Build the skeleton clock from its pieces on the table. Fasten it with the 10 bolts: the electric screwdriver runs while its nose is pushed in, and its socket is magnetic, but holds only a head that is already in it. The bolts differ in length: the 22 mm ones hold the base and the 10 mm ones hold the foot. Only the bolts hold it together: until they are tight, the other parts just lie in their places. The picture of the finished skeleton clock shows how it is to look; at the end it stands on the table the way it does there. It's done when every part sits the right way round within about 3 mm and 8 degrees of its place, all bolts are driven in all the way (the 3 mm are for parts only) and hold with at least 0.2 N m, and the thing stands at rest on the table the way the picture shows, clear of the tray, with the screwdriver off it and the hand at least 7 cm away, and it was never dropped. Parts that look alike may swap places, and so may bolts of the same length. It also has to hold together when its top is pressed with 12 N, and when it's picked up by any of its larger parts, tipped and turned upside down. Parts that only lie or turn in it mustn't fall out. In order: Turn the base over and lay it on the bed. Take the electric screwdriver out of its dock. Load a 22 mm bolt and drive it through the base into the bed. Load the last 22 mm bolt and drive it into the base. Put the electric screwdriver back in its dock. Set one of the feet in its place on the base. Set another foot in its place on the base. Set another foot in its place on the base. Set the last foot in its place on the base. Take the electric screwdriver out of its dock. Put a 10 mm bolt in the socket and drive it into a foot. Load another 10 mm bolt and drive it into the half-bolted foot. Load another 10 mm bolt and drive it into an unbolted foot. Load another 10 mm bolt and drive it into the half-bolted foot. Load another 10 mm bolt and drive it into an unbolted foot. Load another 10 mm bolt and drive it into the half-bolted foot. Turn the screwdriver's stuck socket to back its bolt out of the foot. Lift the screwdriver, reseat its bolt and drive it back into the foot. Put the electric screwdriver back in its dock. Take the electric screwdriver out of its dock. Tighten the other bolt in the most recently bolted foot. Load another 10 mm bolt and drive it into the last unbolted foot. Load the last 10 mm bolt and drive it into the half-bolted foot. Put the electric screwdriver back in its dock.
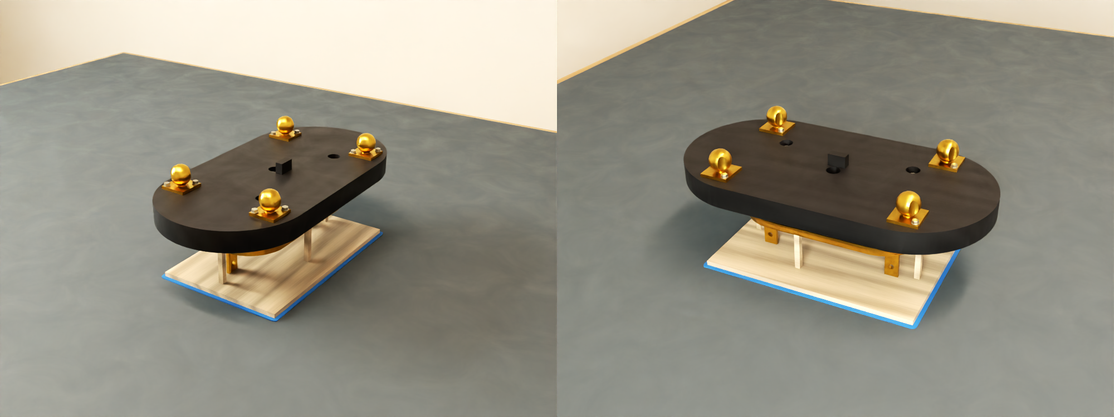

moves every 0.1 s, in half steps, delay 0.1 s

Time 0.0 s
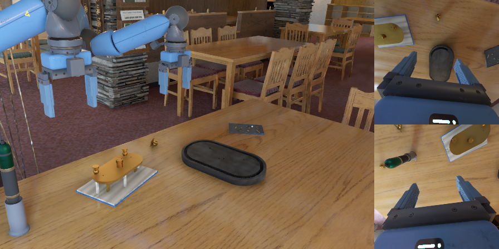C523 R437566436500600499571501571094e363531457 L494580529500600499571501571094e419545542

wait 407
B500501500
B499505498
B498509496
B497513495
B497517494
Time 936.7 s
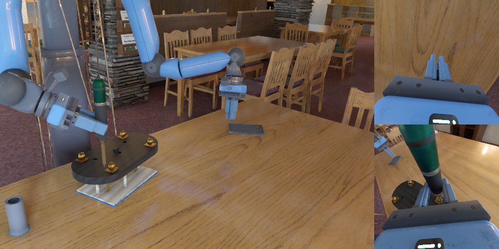C523 R452582450588544516517500402030e369573513 L550617561498597478424513564008e472572586

L580508571530494483496
L575508569530492485500
L574508572530492485500
L574508574530492485500
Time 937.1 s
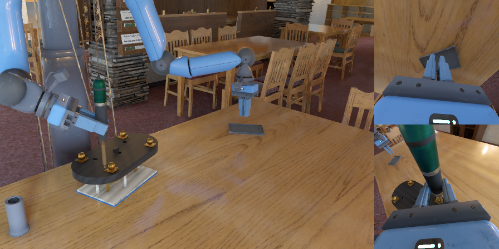C523 R452582450588544516517500402030e369573512 L567619576509600500422507562011e481569586

L572510572528492488500
L571514564527492490500
L558520550521494491500
L535526531511498494500
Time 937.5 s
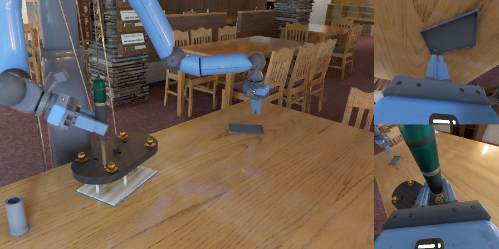C523 R452582450588544516517500402030e369573512 L582622591516597520418502558004e491565586

L517524516506500497500
L507510507
hold
hold
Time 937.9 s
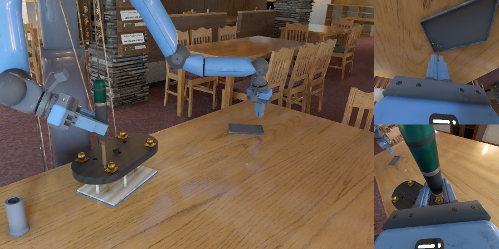C523 R452582450588544516517500402030e369573512 L585626594518595524418501557004e495562586

hold
hold
hold
hold
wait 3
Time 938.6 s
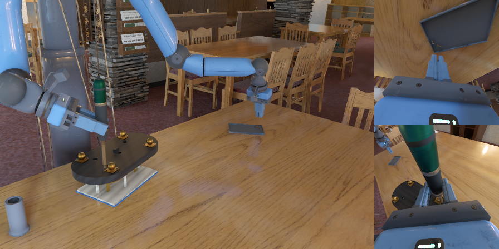C523 R452582450588544516517500402030e369573512 L585626594518595524418501557004e495563586

hold
hold
hold
hold
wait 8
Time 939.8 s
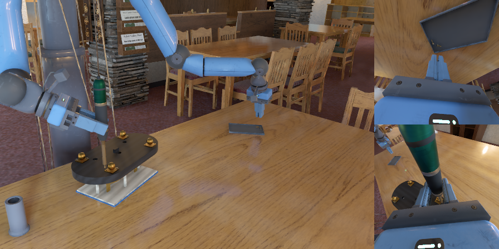C523 R452582450588544516517500402030e369573512 L585626594518595524418501557004e495563586

hold
hold
hold
hold
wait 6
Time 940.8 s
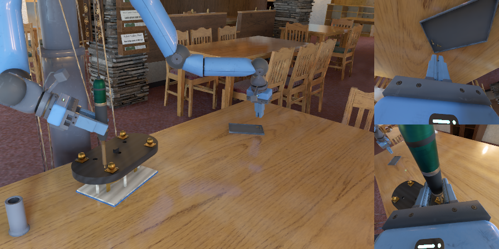C523 R452582450588544516517500402030e369573512 L585626594518595524418501557004e495563586

hold
hold
hold
hold
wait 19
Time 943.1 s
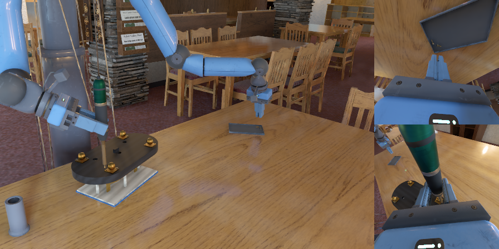C523 R452582450588544516517500402030e369573512 L585626594518595524418501557004e495563586

hold
hold
hold
hold
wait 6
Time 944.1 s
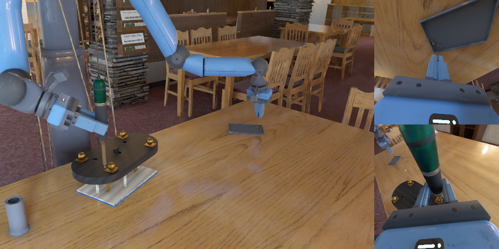C523 R452582450588544516517500402030e369573512 L585626594518595524418501557004e495563586

hold
hold
hold
hold
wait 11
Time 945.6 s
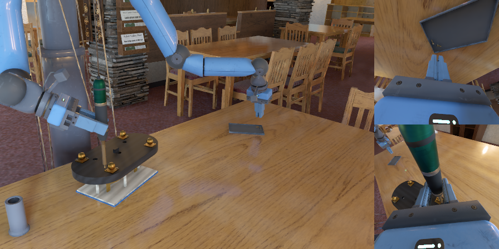C523 R452582450588544516517500402030e369573512 L585626594518595524418501557004e495563586

hold
hold
hold
hold
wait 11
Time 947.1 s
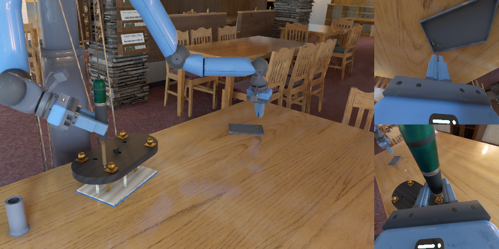C523 R452582450588544516517500402030e369573512 L585626594518595524418501557004e495563586

hold
hold
hold
hold
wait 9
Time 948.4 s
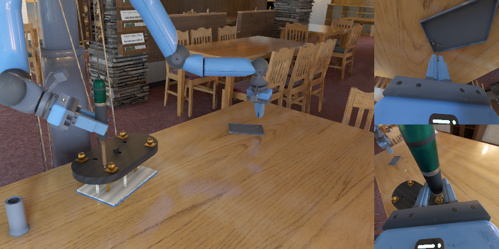C523 R452582450588544516517500402030e369573512 L585626594518595524418501557004e495563586

hold
hold
hold
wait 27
L500500500500500500495
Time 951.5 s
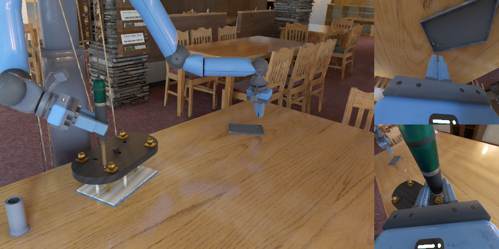C523 R452582450588544516517500402030e369573512 L585626594518595524418501557004e495563586

R499498506 L501514504
R502498512 L505534509
R504502512 L506544513
R502504510 L508542511
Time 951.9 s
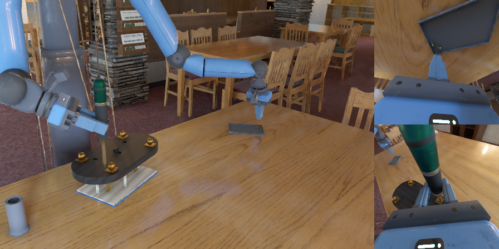C523 R452582451588544516517501402030e369573513 L586630595518595524418501557000e496562586

R499506506 L505530507
R498508502 L503516504
R498508500 L500506498
R498504500 L497502492
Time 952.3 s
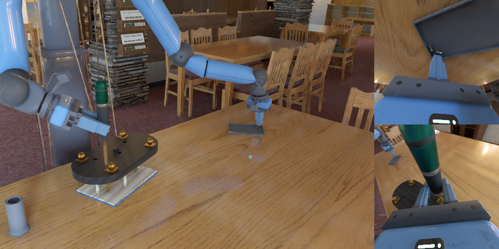C523 R453584452588544516517500402030e368573515 L587637597518595524418501557000e499560587

R498504500 L492502489
R500504500 L490502487
R500504500 L490500487
R498504502 L490500485
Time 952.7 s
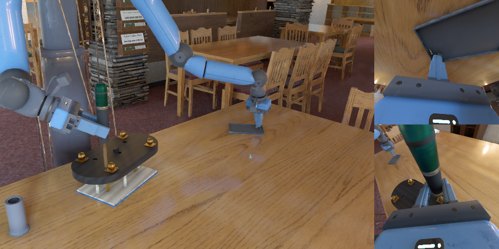C523 R452585452588544516517500402030e368573515 L586637595518595524418501557000e498561586

L488500486
L488498488
L490500485
L491502483
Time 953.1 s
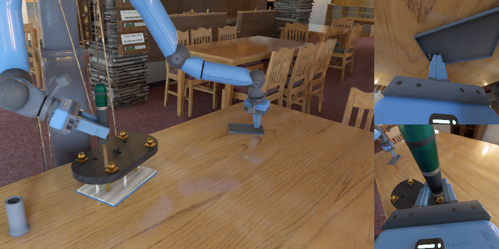C523 R452585453589544516517500402030e368573515 L583637592518595524418501557000e495562585

L492502485
L490502487
L488502486
L490502485
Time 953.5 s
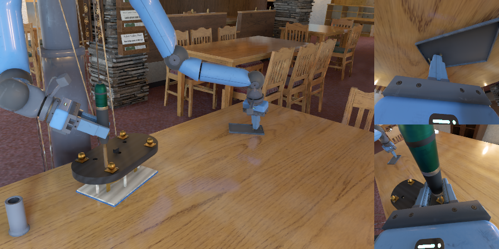C523 R452585453589544516517500402030e368573515 L581637588518595524418501557000e493563584

L493496491498500500500
R500504500500500502500 L498484498496500503514
L502476502491500507507
L502476502483500511509
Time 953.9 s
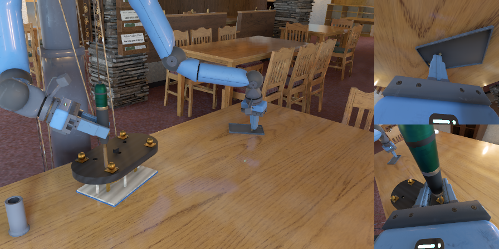C523 R452586453589544516517500402030e368573515 L580636586517596523418501557000e492564584

L502478500478500515500
L500476498473500520500
L500478498476500518500
L500484498482500513500
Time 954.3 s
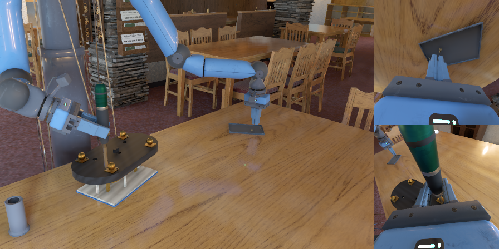C523 R452585453589544516517500402030e368573515 L580631586506600507418501557005e497562587

L500490498489500508500
hold
hold
hold
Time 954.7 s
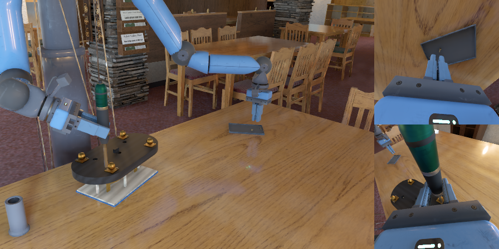C523 R452586453589544516517500402030e368573515 L580628586500600498418501557008e500560588

hold
hold
hold
hold
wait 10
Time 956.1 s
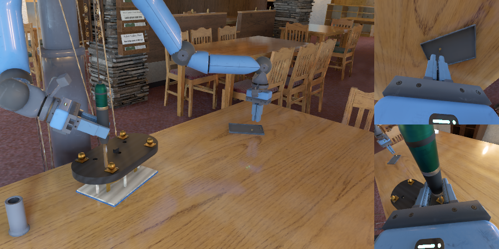C523 R452586453589544516517500402030e368573515 L580628586500600498418501557008e500560588

hold
hold
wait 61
L500498500
R498498502 L497490505
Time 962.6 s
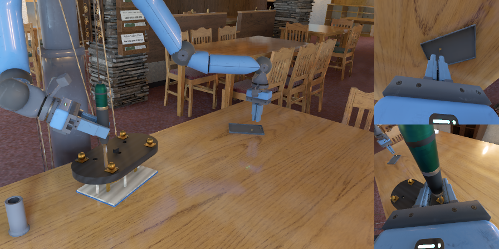C523 R452586453589544516517500402030e368573515 L580628586500600498418501557008e500560588

R498494502 L491484509500502500500
R500496500 L493496507
L499510504
R500502500 L500510502
